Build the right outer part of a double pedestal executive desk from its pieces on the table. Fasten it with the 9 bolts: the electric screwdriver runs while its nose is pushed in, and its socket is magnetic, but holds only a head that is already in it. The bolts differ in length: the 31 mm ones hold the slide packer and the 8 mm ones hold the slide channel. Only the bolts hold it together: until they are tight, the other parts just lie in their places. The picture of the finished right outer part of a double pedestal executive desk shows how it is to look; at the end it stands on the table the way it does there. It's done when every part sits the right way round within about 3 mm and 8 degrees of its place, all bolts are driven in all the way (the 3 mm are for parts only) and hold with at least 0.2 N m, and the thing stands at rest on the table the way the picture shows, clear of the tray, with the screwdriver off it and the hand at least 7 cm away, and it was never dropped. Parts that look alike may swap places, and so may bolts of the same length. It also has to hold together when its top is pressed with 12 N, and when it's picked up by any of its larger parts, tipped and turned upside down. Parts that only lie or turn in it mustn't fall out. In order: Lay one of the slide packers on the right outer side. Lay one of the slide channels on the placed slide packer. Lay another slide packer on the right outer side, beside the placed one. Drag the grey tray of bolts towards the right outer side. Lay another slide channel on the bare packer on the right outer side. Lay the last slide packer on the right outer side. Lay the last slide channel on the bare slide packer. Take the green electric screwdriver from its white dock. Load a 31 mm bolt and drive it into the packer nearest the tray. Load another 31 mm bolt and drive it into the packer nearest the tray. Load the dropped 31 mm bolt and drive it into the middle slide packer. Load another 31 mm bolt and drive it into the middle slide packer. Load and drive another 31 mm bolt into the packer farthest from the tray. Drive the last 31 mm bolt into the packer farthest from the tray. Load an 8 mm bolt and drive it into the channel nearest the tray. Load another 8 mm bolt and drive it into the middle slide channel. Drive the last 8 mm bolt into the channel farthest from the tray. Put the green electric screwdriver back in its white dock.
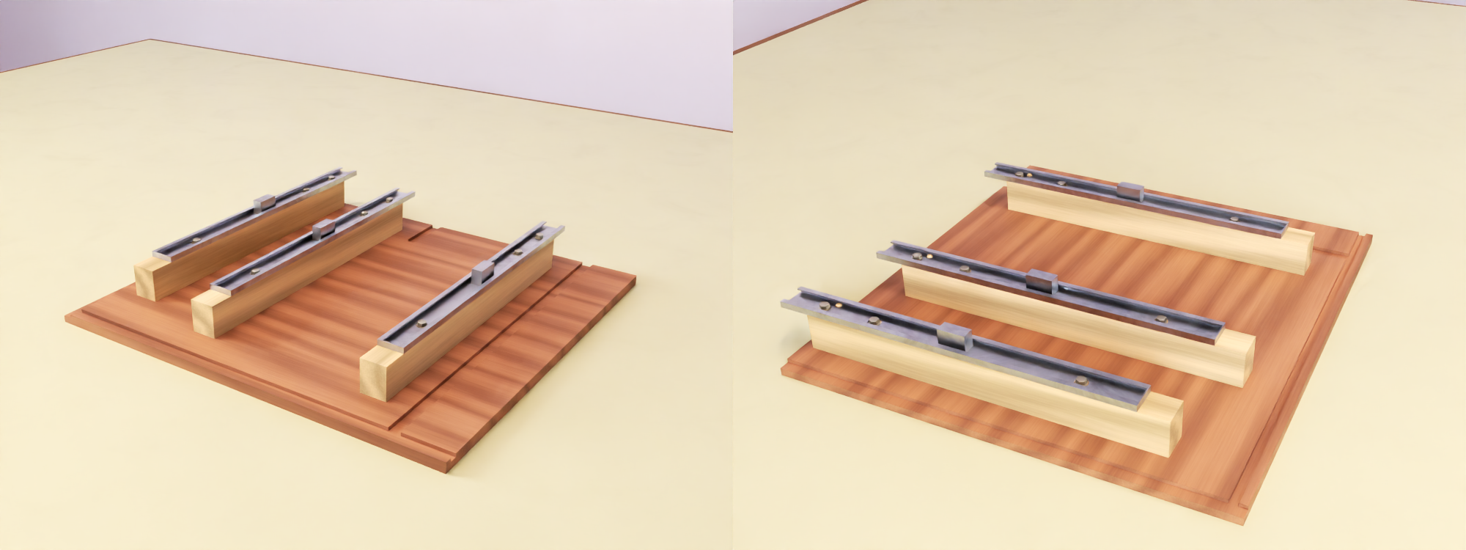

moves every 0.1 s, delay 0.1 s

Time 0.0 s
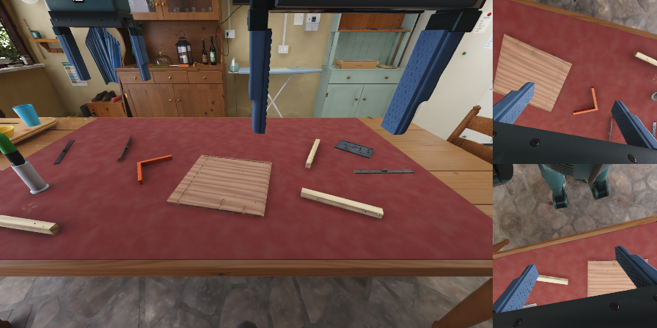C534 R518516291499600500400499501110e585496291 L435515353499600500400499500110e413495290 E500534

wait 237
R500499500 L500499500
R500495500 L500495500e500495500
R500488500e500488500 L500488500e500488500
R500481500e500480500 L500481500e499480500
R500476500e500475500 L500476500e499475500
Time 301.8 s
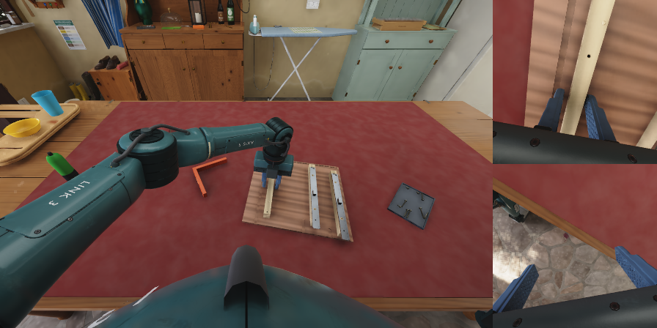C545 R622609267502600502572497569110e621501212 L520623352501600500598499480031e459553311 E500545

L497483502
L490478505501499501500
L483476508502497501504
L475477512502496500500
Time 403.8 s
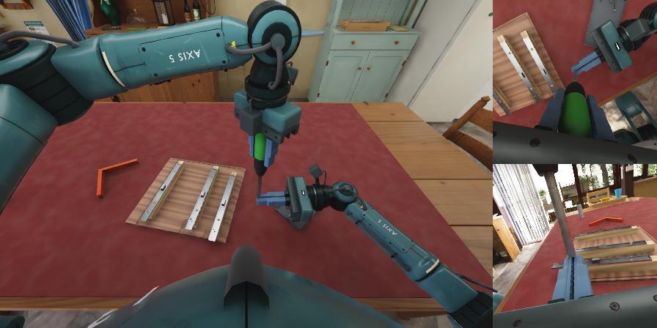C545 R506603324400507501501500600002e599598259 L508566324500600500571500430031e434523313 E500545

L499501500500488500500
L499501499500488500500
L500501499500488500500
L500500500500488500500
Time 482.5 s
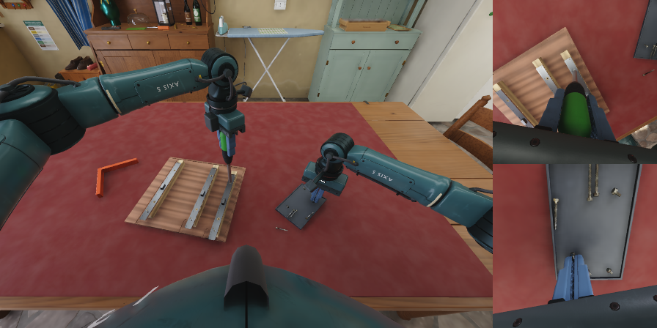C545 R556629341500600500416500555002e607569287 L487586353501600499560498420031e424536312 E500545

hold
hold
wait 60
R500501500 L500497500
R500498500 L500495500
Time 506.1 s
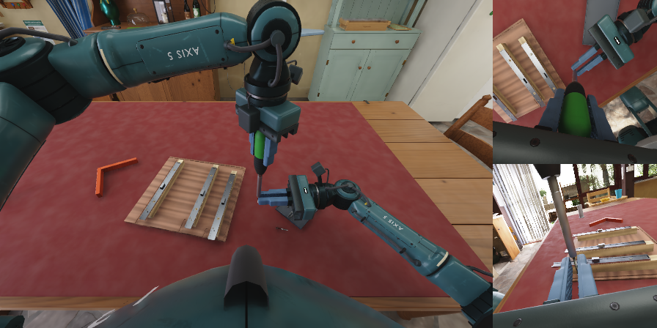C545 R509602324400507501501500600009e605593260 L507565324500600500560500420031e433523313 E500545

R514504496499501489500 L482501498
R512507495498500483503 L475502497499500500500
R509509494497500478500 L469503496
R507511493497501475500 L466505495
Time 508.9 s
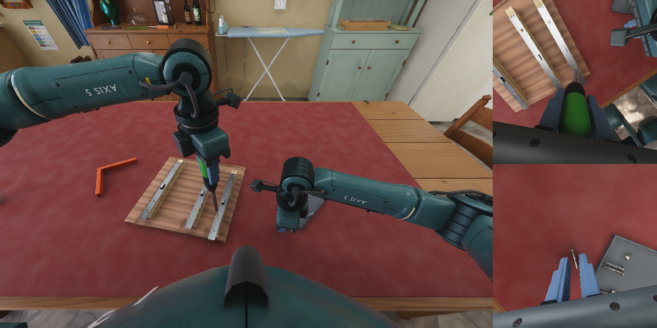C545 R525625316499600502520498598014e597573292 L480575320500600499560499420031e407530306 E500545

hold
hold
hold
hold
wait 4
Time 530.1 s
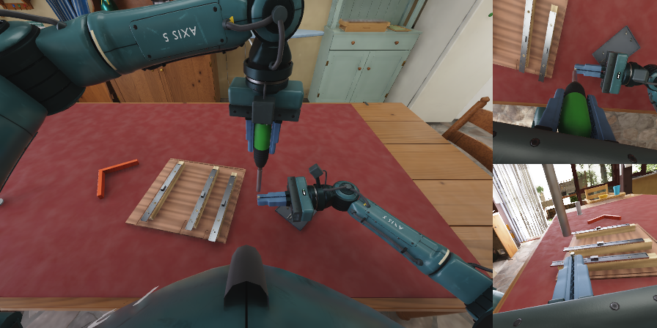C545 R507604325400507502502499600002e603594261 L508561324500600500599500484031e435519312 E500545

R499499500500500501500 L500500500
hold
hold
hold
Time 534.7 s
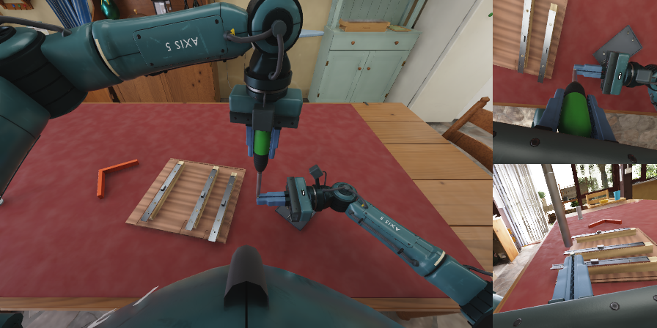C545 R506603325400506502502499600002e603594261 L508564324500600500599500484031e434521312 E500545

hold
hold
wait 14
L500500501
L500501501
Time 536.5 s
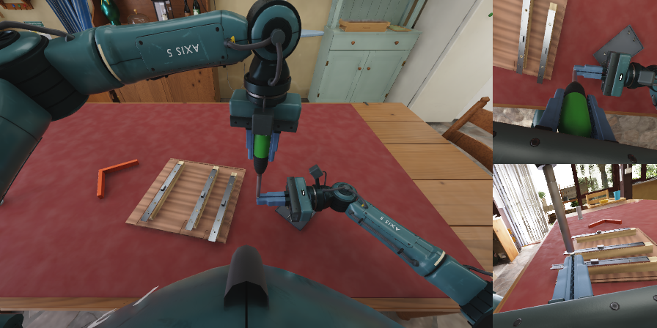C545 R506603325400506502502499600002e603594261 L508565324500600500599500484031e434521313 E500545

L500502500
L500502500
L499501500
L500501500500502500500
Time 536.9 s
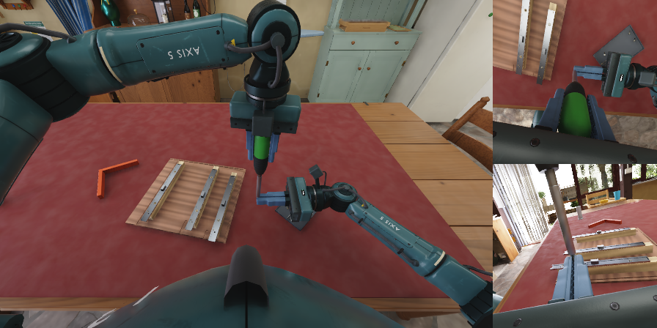C545 R506604325400506502502499600002e603594261 L508566325500600500599500484031e434522313 E500545

L500501500500507500500
L500501500500511500500
L500501500500512500500
L501499500500512500500
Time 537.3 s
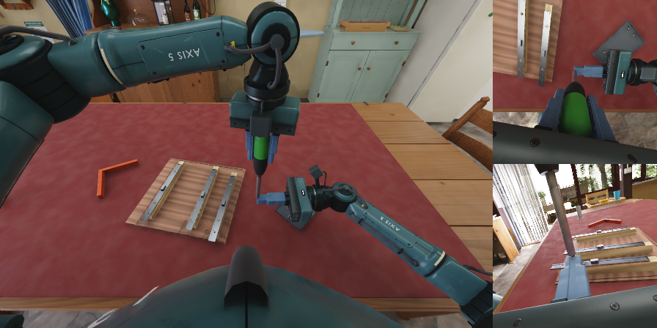C545 R506604325400506502502499600000e603594261 L508566325500600500596500473031e434522313 E500545

L501500500500513500500
L501501500500513500500
L500501500500512500500
L500501499500512500500
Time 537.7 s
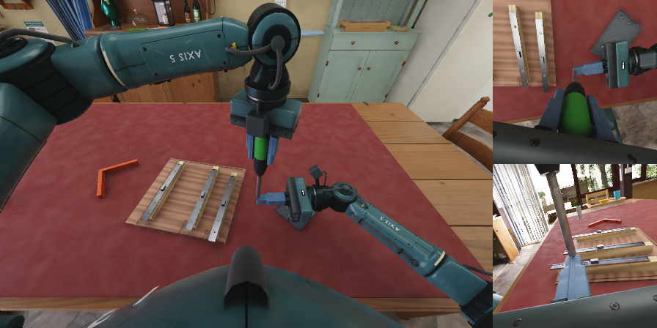C545 R506604325400506502502499600000e603594261 L508566325500600500589500455031e435523313 E500545

L500500500500512500500
L500501500500512500500
L500501500500512500500
L500501499500513500500
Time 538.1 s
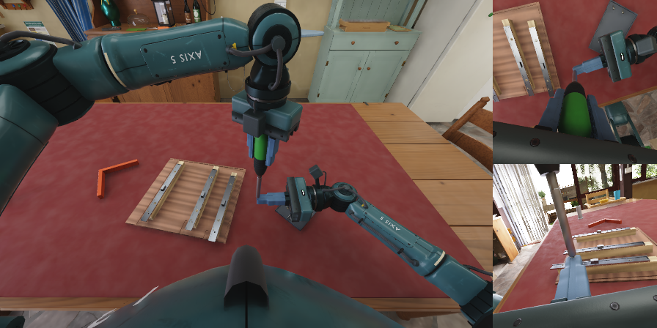C545 R506604325400506502502499600000e603594261 L508567325500600500579500439031e435524313 E500545

L500501499500513500500
L500501500499512499500
L500501500499512499500
L501500500500512500500
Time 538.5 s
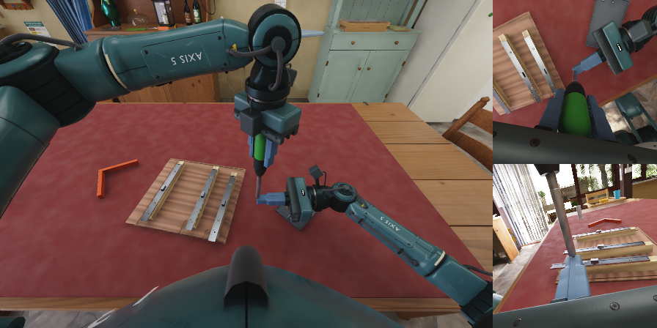C545 R506604325400506502502499600000e603594261 L508567324500600500566500425031e435524313 E500545

L501500499500512500500
L500501499500512500500
L500501500500513499500
R500499500 L500500500499513499500
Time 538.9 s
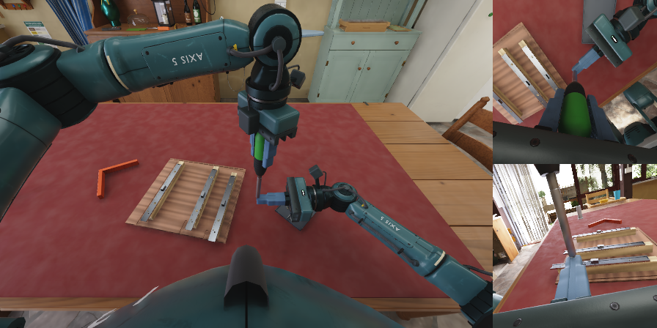C545 R506604325400506502502499600000e603594262 L508567324499600500550500413031e435525313 E500545

L500500500500512500500
L500500499500507500500
L500501500500495500500
L500501500500485500500
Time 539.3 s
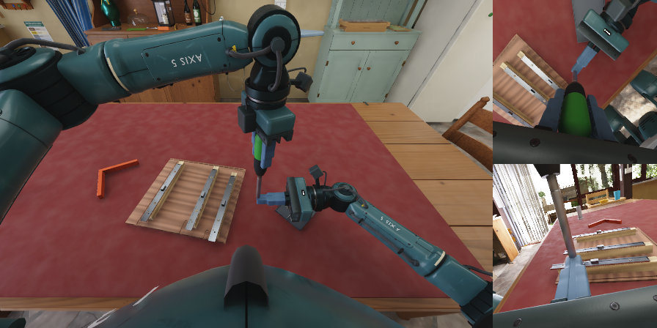C545 R506604325400506502502499600000e603594261 L508567324500600500539500408031e435525313 E500545

L500500500500482500500
L500500500500485500500
L500500500500492500500
hold
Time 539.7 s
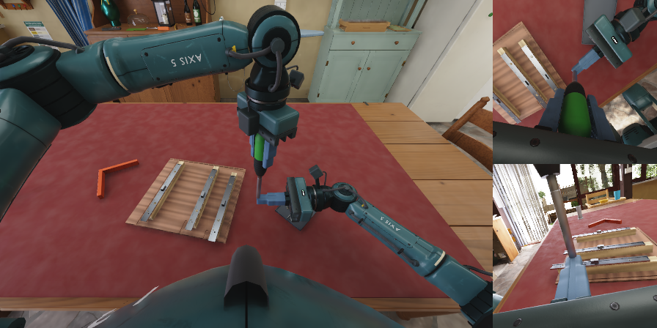C545 R506604325400506502502499600000e603594261 L508567324500600500559500419031e435525313 E500545

hold
hold
hold
hold
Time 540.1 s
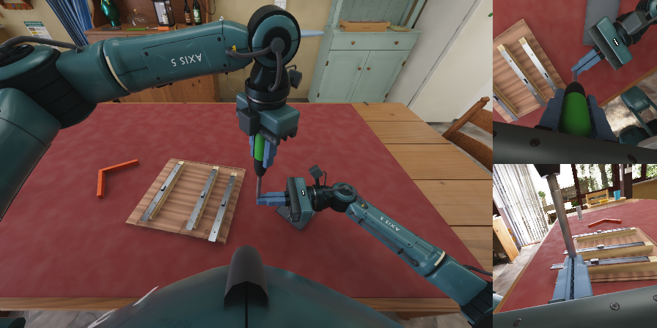C545 R506604325400506502502499600002e603594261 L508567324500600500559500419031e435525313 E500545

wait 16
R500500500500500500514
R500500500500499500508
R500501499
hold
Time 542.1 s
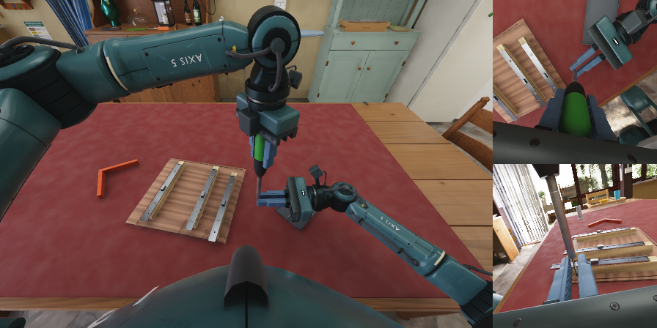C545 R506604325400506501501499600010e603594262 L508567324500600500559500419031e435525313 E500545

hold
hold
hold
hold
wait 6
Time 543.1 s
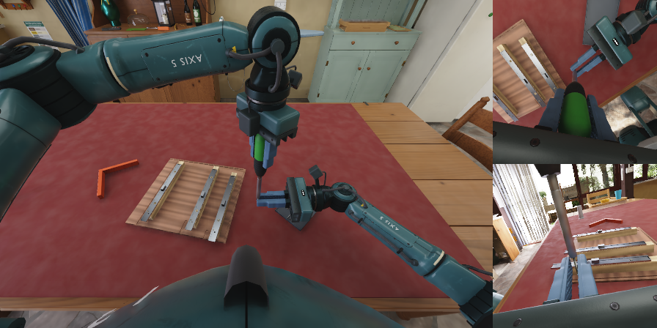C545 R506604324400506501501499600010e603594262 L508567324500600500559500419031e435525313 E500545

hold
hold
hold
hold
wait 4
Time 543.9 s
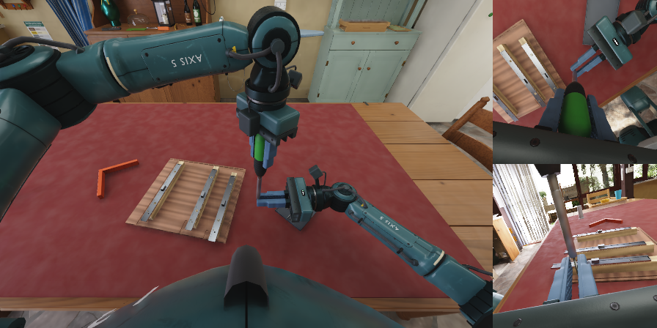C545 R506604324400506501501499600010e603594262 L508567324500600500559500419031e435525313 E500545

hold
hold
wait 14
R502500500
R505499500
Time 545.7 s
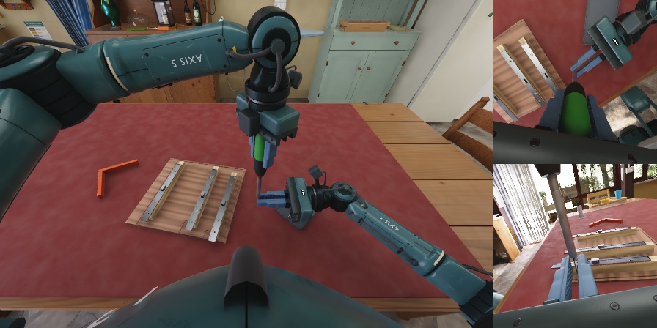C545 R506604324400506501501499600010e603594262 L508567324500600500559500419031e435525313 E500545

R509500500500500499500 L498499501
R513501500501500497500 L495500505
R517502500503500493500 L490500510
R520503501505499488500 L484501515
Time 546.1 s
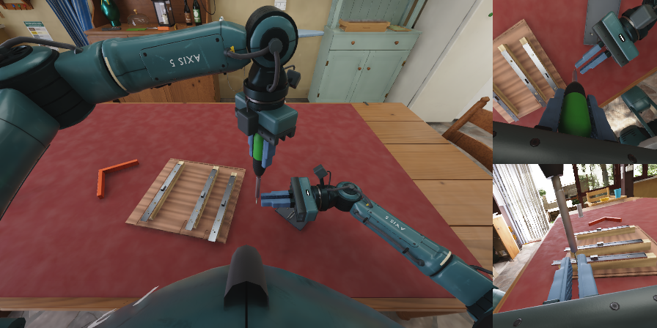C545 R511604324400510501501498600010e607591261 L507567326500600500559500419031e433525313 E500545

R521506501507498483503 L479501520
R520508501509497478500 L474502525
R520509501510496475500 L470503528499500500500
R521509502510495474500 L469503529
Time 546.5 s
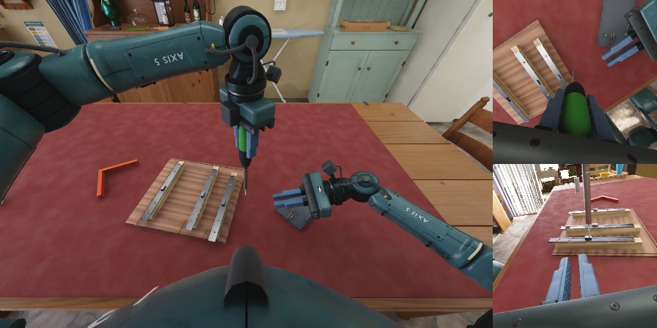C545 R520607325407537501495487599013e615580264 L496568336500600500559500419031e425527312 E500545

R522510501510494474500 L469503529
R522510501509493473500 L470503529
R522510501508492473504 L470504529
R522510501508491473500 L471506528
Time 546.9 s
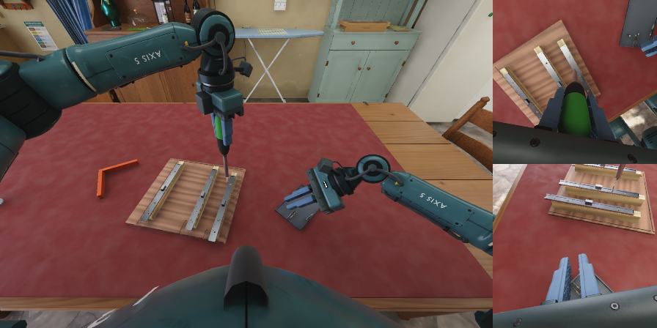C545 R530611326430571501478478595013e618571269 L483570349500600499559499419031e419528310 E500545

R523510501507491473500 L474507526
R523510501505490473497 L479508521500500499500
R522511501504489473500 L483509516
R519512501503489474500 L489509510
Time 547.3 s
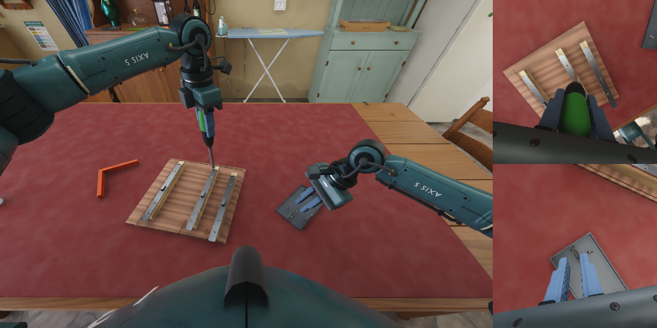C545 R540616326464593501456483588014e616568277 L472574359501600498559498419031e416531310 E500545

R517513501503491477500 L495508505
R514514500502493482500 L499506502
R509514500501494487500 L500503500
R504513500500496492500
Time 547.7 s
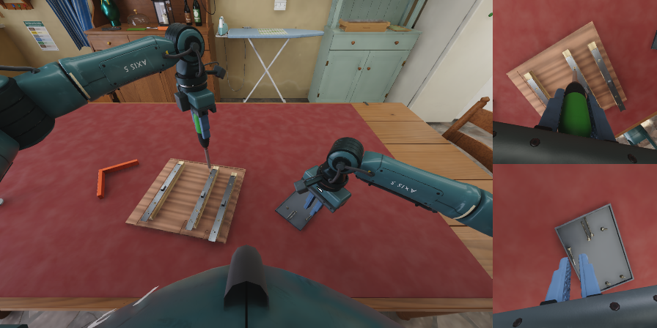C545 R547622326495600501442496581014e611568283 L470577361501600498559498419031e416532310 E500545

R502511499
R501507499
R500504500500500500500
R500502500
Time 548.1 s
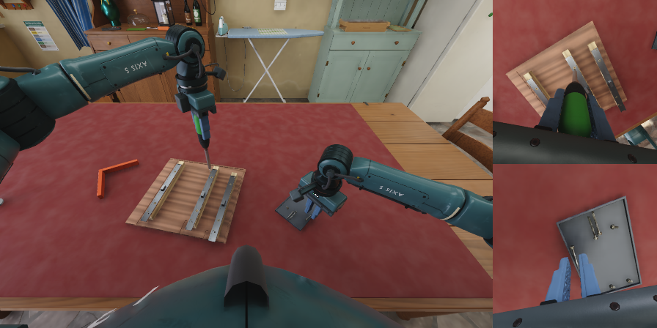C545 R548626326500600501440499580014e610569283 L470577361501600498559498419031e416532310 E500545

hold
hold
hold
hold
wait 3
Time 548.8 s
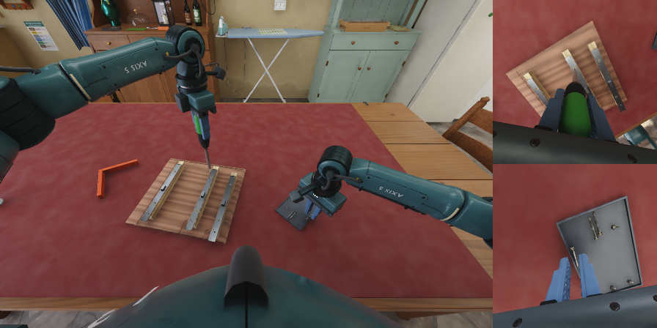C545 R548626326500600501440499580014e610569283 L470577361501600498559498419031e416532310 E500545

hold
hold
hold
hold
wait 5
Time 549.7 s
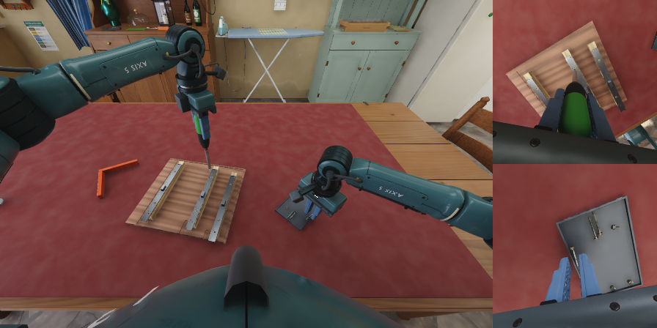C545 R548626326500600501440499580014e610569283 L470577361501600498559498419031e416532310 E500545

hold
hold
hold
hold
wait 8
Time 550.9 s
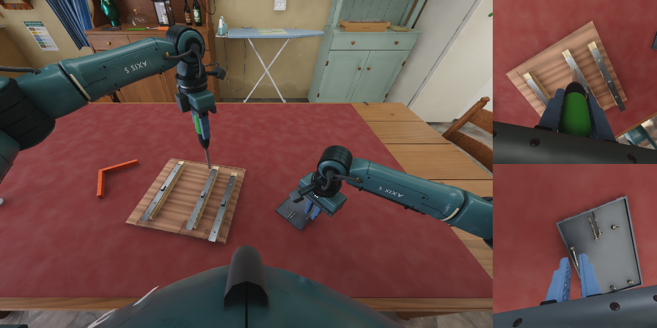C545 R548626326500600501440499580014e610569283 L470577361501600498559498419031e416532310 E500545

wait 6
L500501500
L500505500
L500507500
L500505500
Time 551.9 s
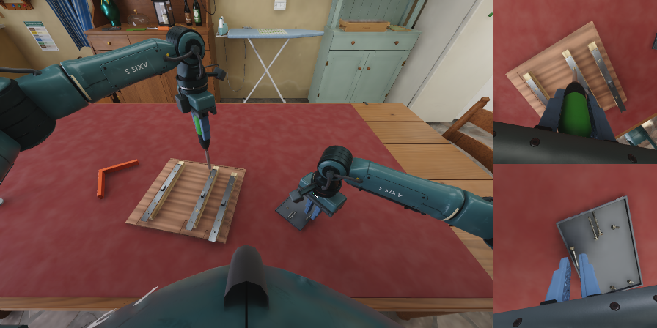C545 R548626326500600501440499580014e610569283 L470579361501600498559498419031e416533310 E500545

L500503500
hold
hold
hold
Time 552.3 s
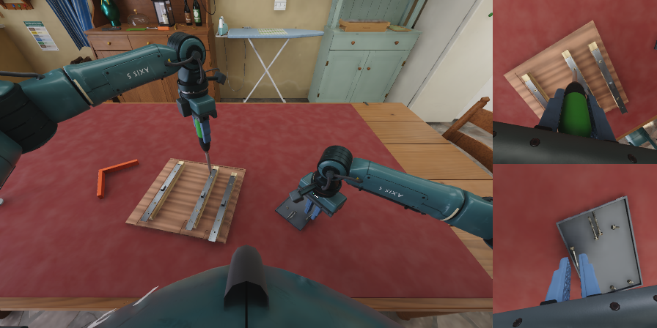C545 R548626326500600501440499580014e610569283 L470580361501600498559498419031e416534310 E500545

hold
hold
hold
hold
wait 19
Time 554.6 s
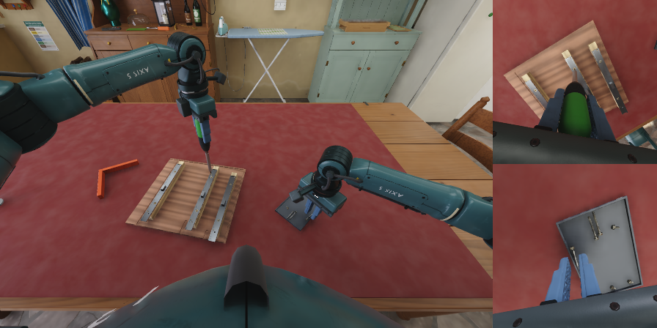C545 R548626326500600501440499580014e610569283 L470580361501600498559498419031e416534310 E500545

hold
hold
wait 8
L500500500
L499502500
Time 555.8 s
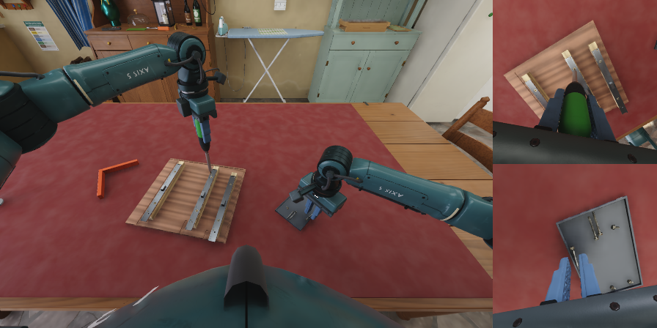C545 R548626326500600501440499580014e610569283 L470580361501600498559498419031e416534310 E500545

L499502500
L500502500
hold
L500501500
